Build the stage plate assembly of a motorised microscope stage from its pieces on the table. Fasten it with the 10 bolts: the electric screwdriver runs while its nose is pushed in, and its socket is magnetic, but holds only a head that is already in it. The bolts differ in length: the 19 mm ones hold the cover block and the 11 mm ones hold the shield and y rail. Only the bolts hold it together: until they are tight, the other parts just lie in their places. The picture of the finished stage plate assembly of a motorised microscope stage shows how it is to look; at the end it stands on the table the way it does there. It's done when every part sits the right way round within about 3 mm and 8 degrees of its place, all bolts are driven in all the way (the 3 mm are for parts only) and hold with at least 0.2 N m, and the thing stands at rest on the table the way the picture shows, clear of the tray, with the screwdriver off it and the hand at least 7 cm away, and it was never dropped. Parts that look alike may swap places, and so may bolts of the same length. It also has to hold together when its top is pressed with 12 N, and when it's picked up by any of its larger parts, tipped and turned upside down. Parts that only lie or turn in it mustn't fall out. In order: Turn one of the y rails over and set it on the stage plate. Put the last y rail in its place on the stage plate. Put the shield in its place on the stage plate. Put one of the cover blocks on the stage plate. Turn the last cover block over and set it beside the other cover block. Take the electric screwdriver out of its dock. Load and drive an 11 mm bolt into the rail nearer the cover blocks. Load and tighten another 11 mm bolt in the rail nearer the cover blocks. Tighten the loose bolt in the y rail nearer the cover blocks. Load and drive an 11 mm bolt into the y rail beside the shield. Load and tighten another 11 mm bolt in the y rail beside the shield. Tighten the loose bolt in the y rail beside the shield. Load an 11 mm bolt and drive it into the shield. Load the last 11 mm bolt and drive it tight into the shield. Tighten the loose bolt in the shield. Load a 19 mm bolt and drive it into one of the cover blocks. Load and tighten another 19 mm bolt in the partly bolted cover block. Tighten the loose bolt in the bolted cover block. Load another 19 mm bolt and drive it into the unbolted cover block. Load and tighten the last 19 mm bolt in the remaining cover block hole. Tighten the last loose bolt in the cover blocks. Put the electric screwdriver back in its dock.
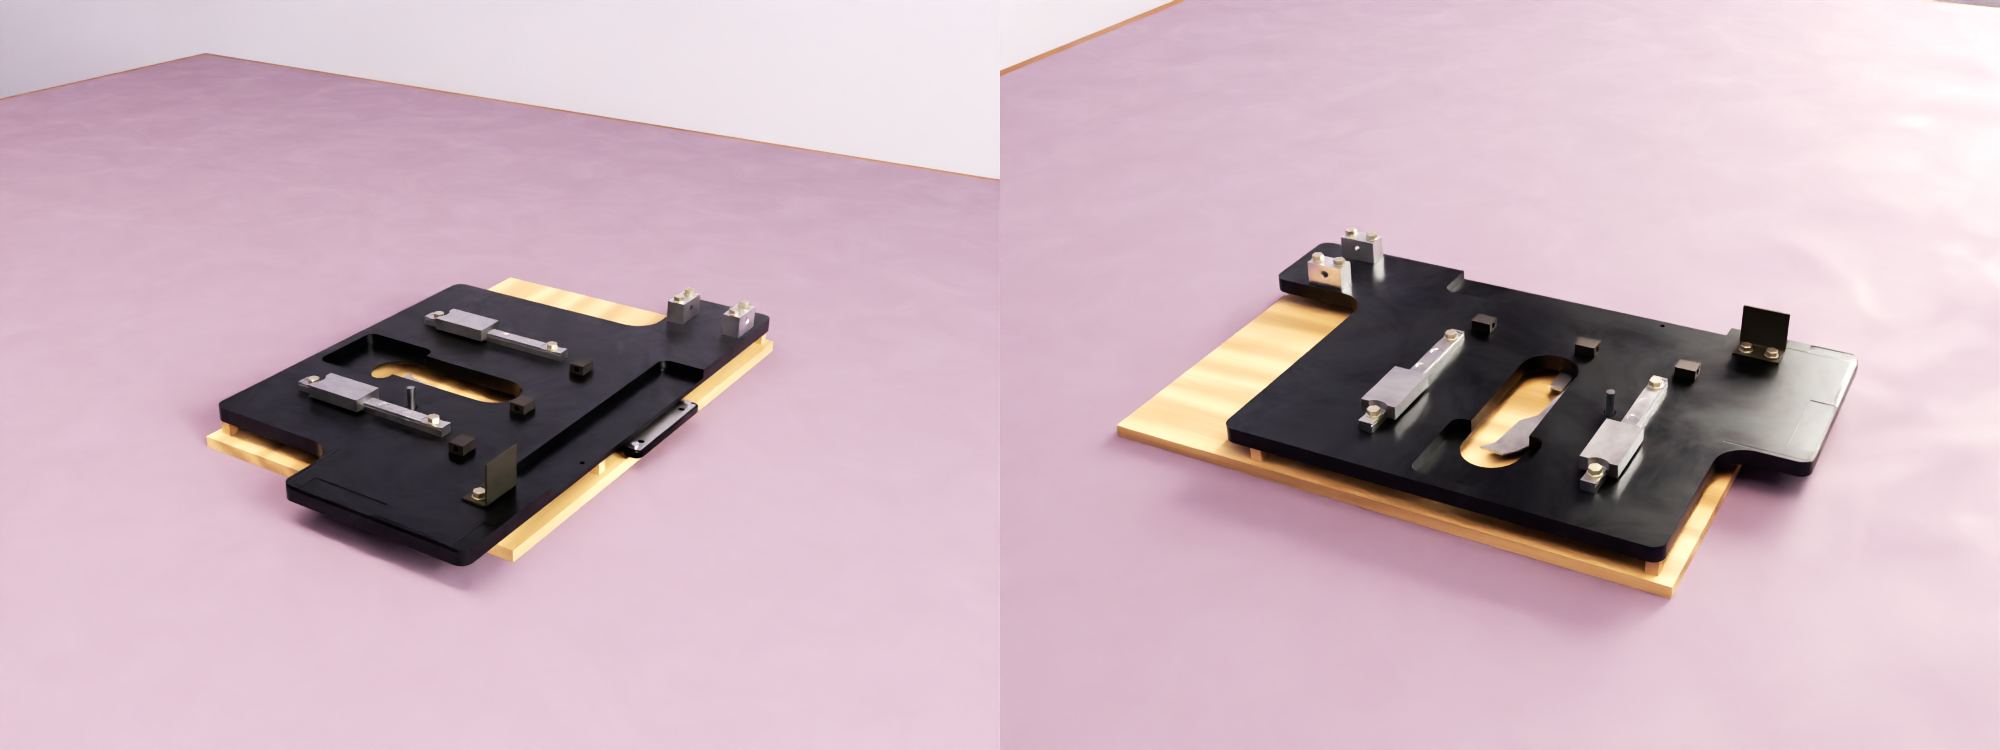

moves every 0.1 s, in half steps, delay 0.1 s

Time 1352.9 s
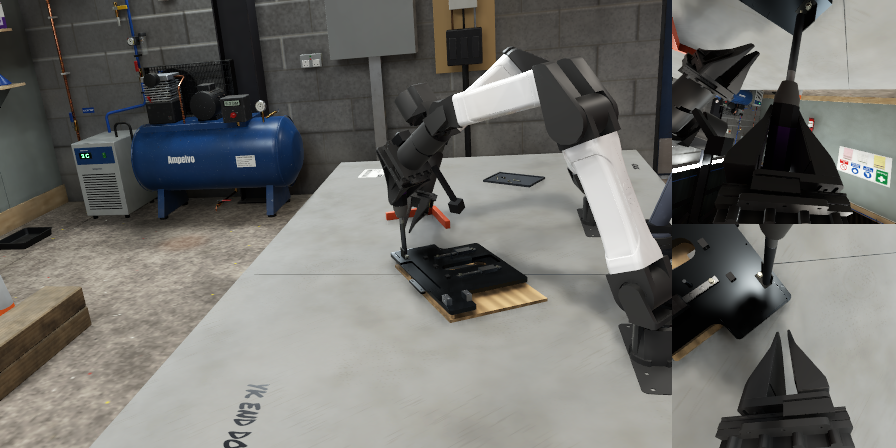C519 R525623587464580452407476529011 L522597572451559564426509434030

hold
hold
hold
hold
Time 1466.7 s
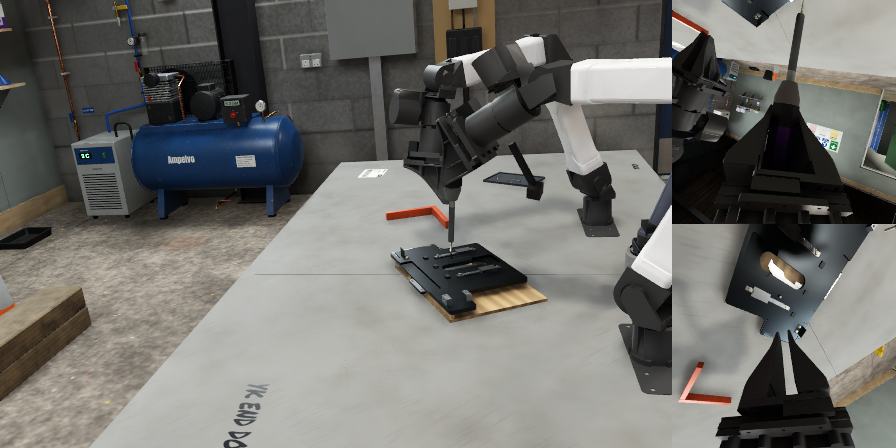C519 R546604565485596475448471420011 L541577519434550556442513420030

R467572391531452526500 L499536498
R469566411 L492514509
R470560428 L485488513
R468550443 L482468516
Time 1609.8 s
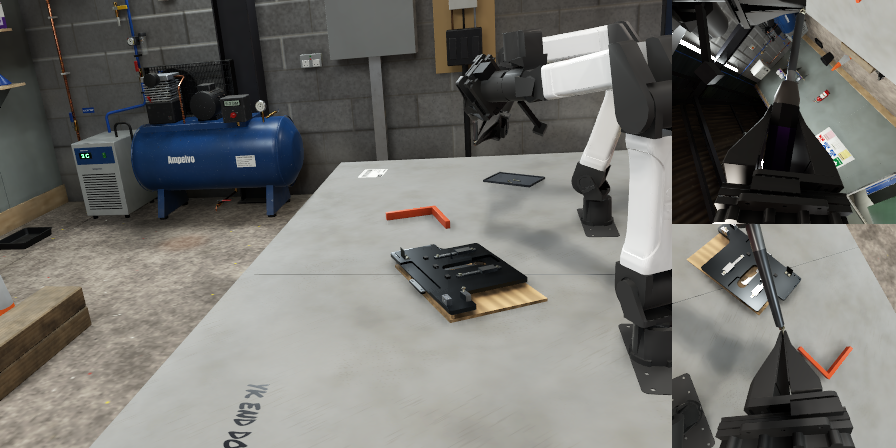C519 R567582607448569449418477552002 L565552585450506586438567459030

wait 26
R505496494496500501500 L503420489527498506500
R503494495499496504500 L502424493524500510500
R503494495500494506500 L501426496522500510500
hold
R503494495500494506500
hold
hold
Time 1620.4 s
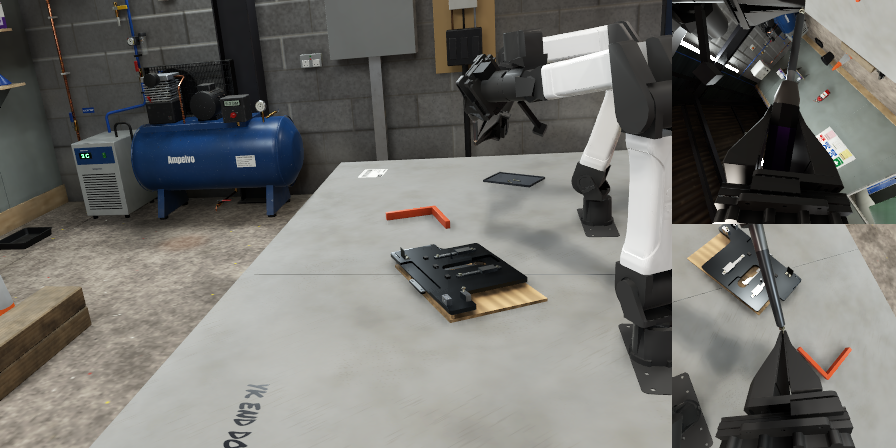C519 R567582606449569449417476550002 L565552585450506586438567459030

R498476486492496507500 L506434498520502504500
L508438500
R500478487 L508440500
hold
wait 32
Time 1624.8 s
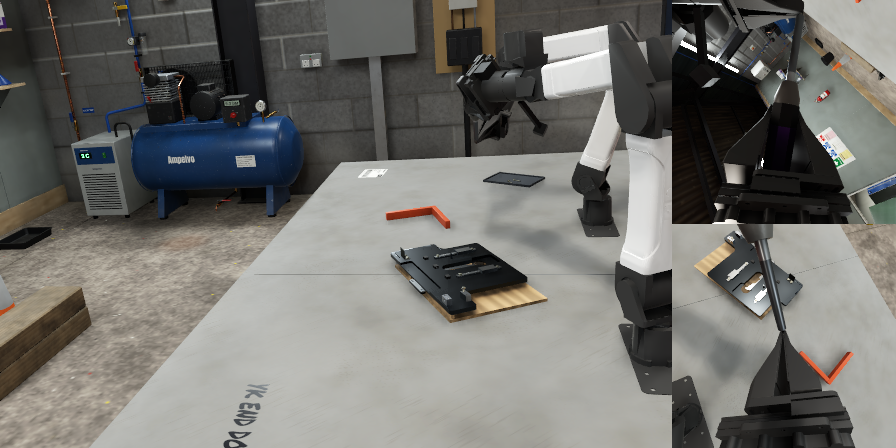C519 R568580605448566445417476550000 L566553585451507587437567459030

R496482495499498504490 L505440503518502505500
R496482495
R496482495 L507442504518502503500
hold
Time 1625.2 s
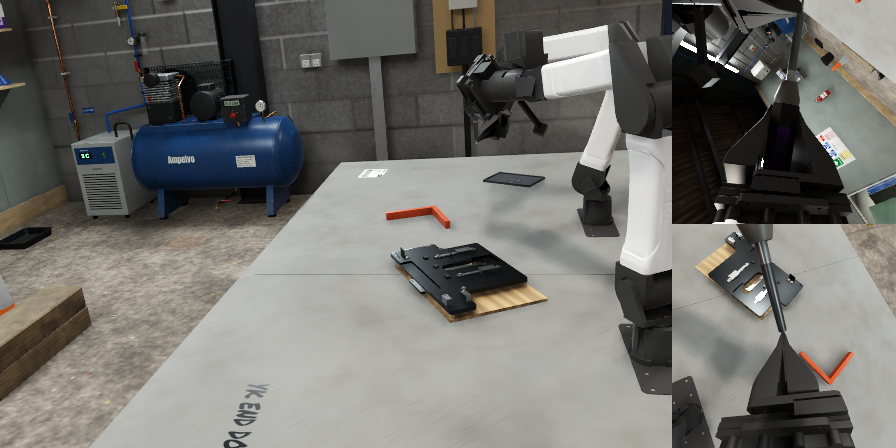C519 R568580605448566446417477550000 L565552585451507587438567459030

L507444504
hold
hold
hold
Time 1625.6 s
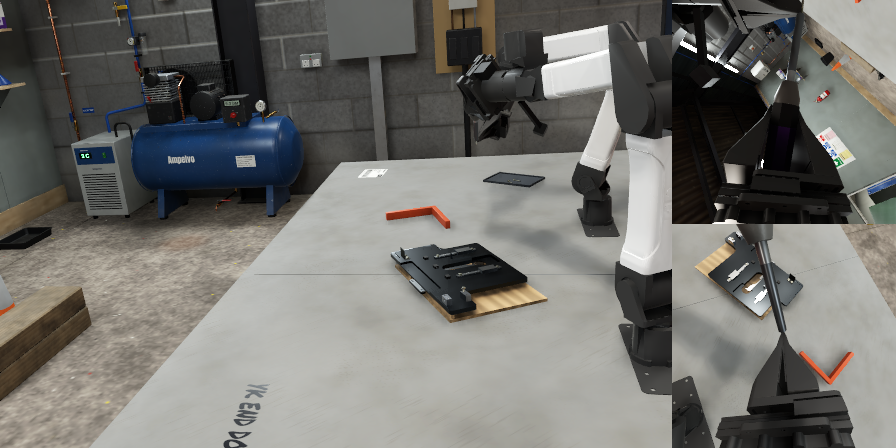C519 R568580605449566446417477550000 L565552585451507587438567459030

hold
hold
hold
hold
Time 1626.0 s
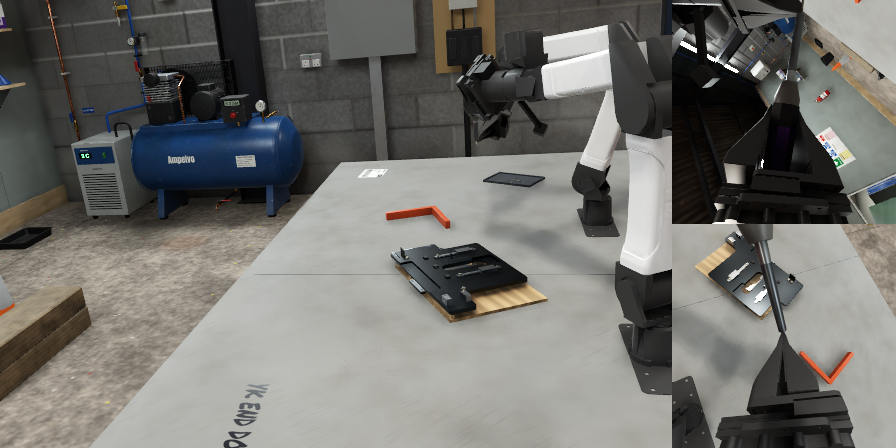C519 R568580605449566446417477550000 L565553585451507587438567459030

hold
hold
R496482495498498507506
hold
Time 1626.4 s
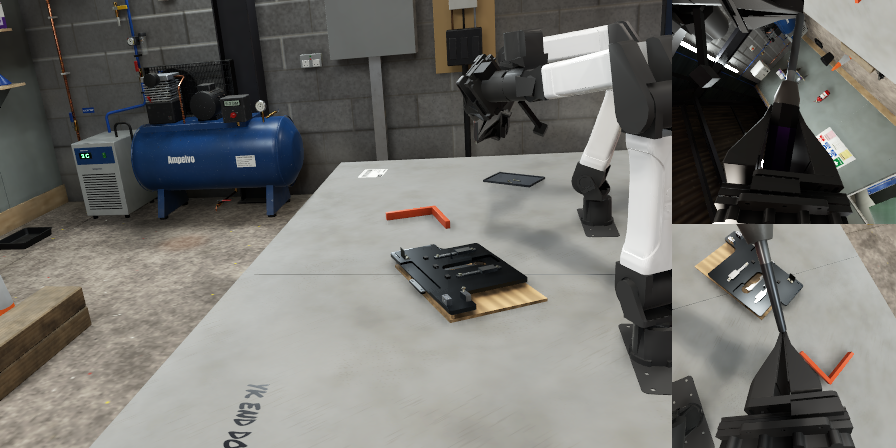C519 R568580605449566446417477550002 L565552585451507587438567459030

hold
hold
hold
hold
hold
hold
hold
hold
hold
hold
hold
hold
hold
hold
hold
hold
hold
hold
hold
hold
hold
hold
hold
hold
R498490499501500502500 L507434502520502504500
R499500502504500499500 L506424498523500506500
R498508509505502496500 L505420496525500505500
R500516513508504493500
R498518515
hold
hold
hold
R499516511508502493500
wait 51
R499514511507502494514
R498508507503502497509
R497504503502500499500
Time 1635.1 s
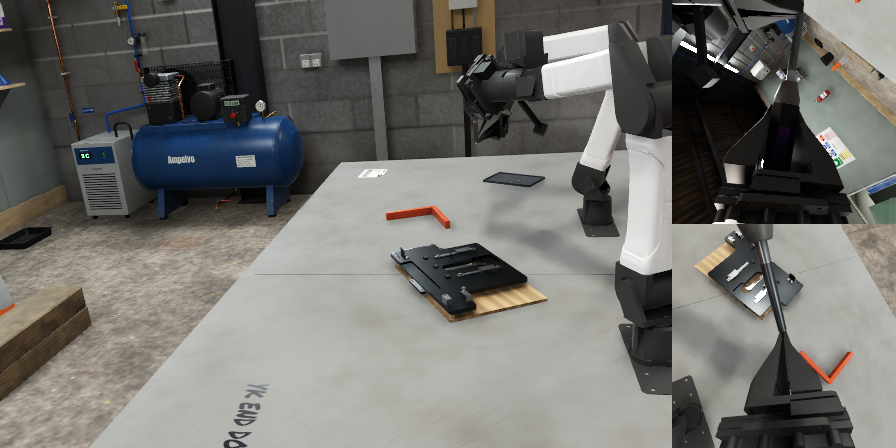C519 R568580606449567446417477551006 L565552585450507587438567459030

R496500499498500501500
R499494502
R505476511497500503500
R512460517499494504500 L506414492
R517454522509482502500 L503390474526502509500
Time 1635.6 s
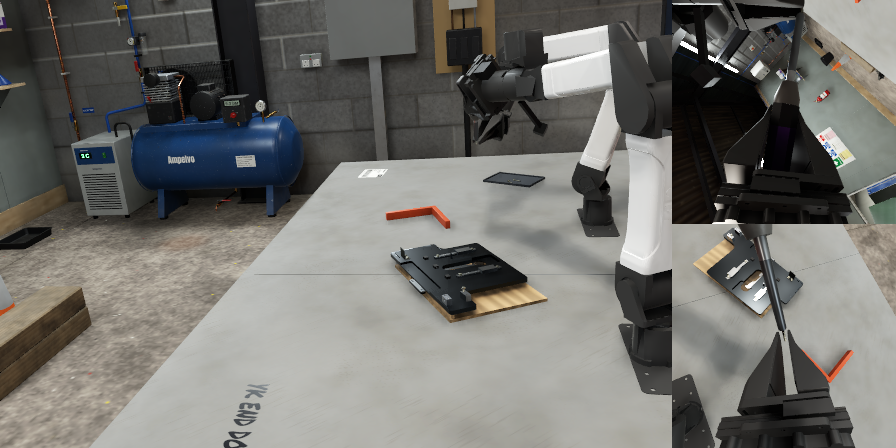C519 R568580606449568447417477551011 L565552585450507587438567459030

R510462514521466502500 L496380451522500512500
R490496486536444502500 L474406422508498514500
R468536462551426501500 L456434394495494518500
R450568438559414501500 L430458371484488524500
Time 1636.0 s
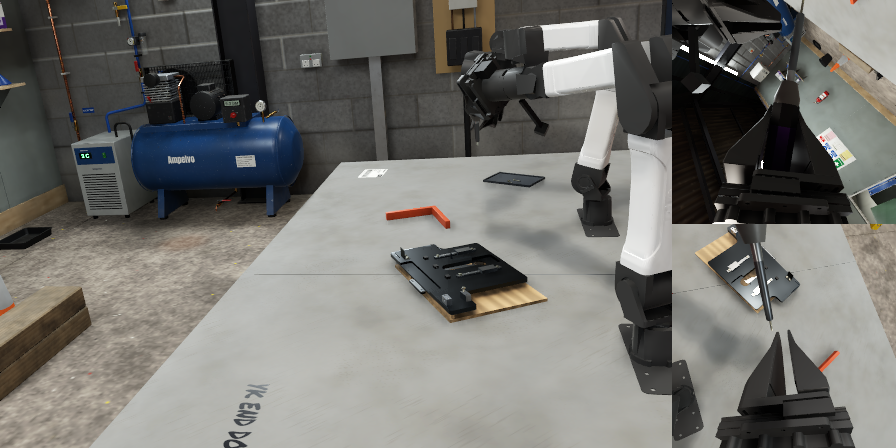C519 R567574609453570447413470538011 L564551581450509586437565457030

R438586427564408506500 L422488360472486525500
R429592423569408513500 L433526359461488524500
R421594417569408521500 L446556362452490521500
R417592412568410525500 L457570363449494517500
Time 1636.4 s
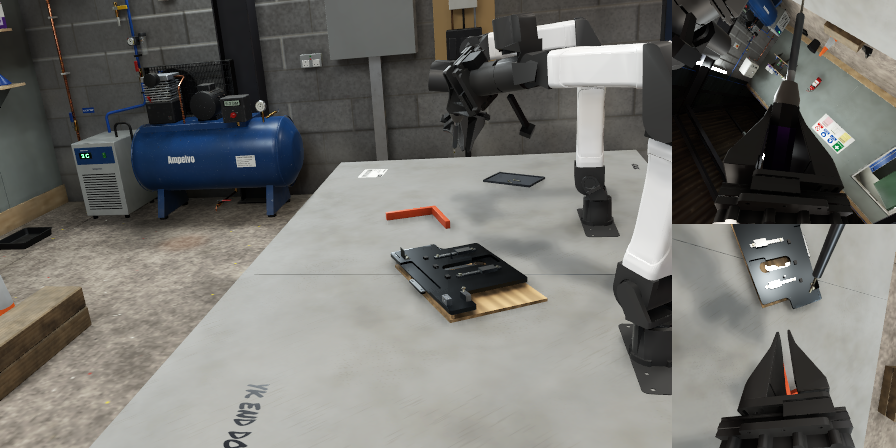C519 R560585595476583449406467490011 L551550563441514580437554444030

R415592406565412528500 L462570359448496516500
R419588399560416532500 L469562357452496514500
R428586392556420533500 L477554354454498514500
R436582386552422534500 L491552352455500511500
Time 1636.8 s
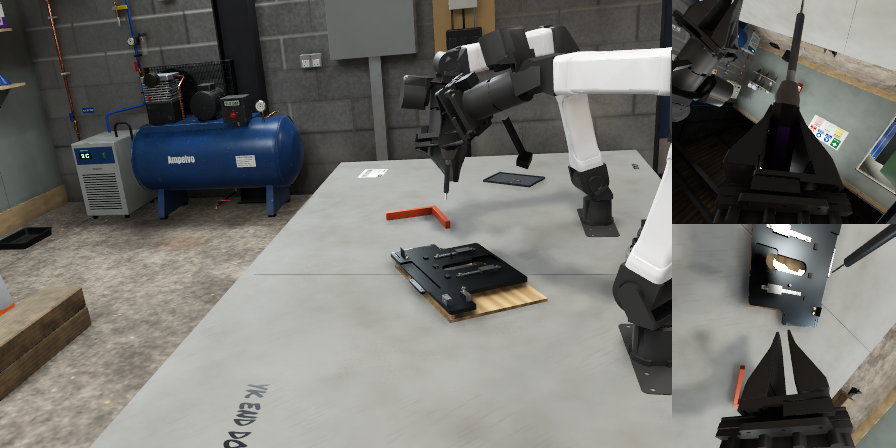C519 R551596578486592464423467445011 L543564543436532569440535428030

R447578378550424535500 L502552353454502508500
R454572374546426536500 L508552362457504504500
R462570374542432535500 L514554381461506503500
R468566386535444531500 L513554417473508506500
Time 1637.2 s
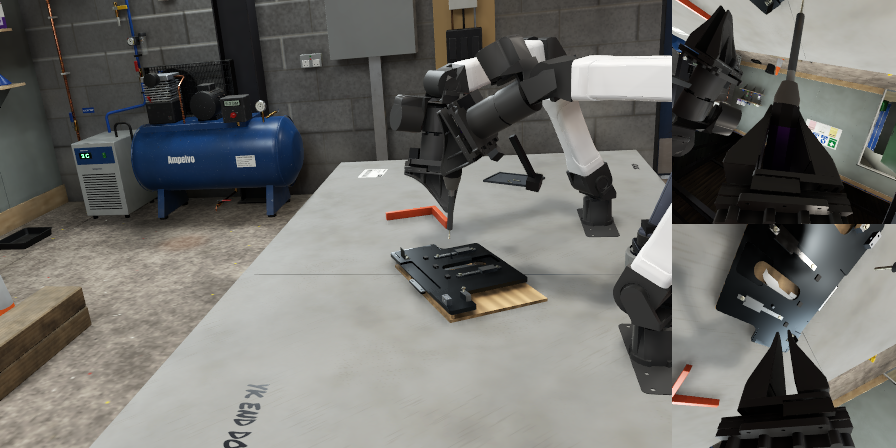C519 R546607559485596477454473416011 L541572522433545558443518420030

R470566400528456525500 L510554451483508507500
R468564416520474519500 L506548479
R468562428 L499536498
R468554443507496510500 L493516506
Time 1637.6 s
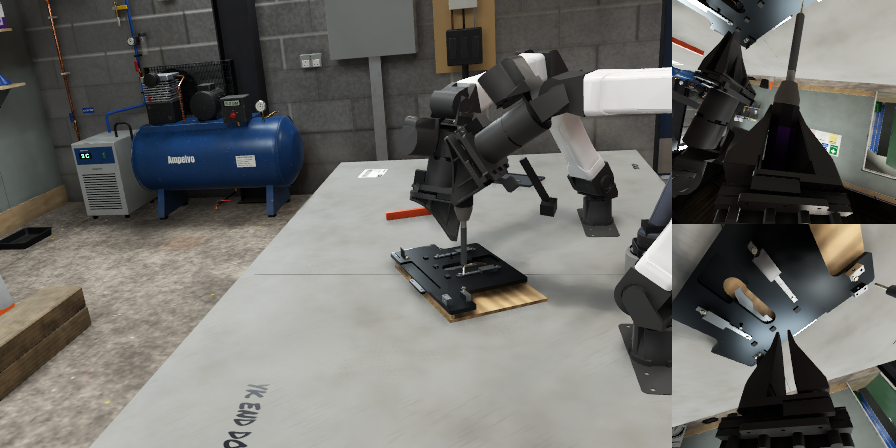C519 R545615543480597485476480405011 L544584512435555552442509419030

R472542454 L485492513512506517500
R473530464 L481474514
R474520470
hold
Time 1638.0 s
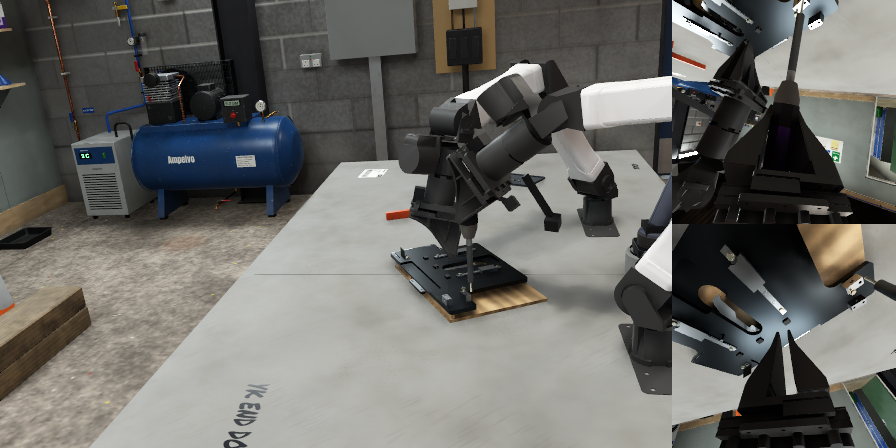C519 R544621538479597487478482404011 L545590512437558552441508419030

hold
R485510486
hold
hold
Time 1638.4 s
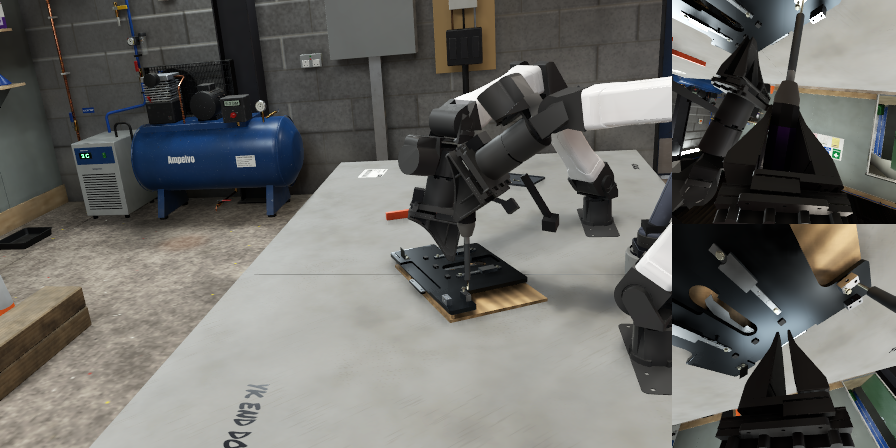C519 R543621536478597486477482404011 L544589512436556553441508420030

hold
hold
hold
hold
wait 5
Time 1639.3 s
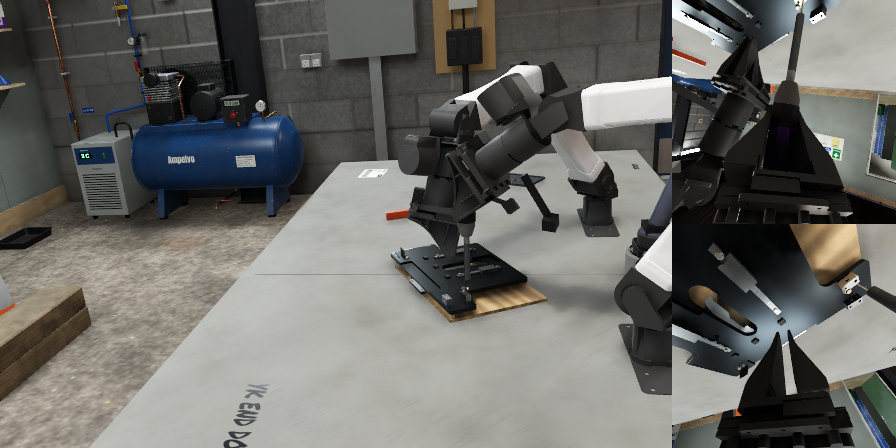C519 R543621536478597486477482404011 L544589512436556553441508420030

hold
hold
hold
hold
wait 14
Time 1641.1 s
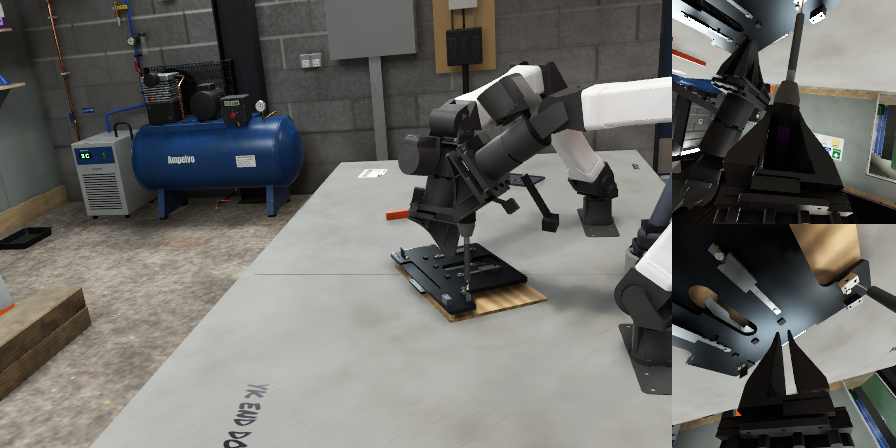C519 R543621536478597486477482404011 L544589512436556553441508420030

hold
hold
hold
hold
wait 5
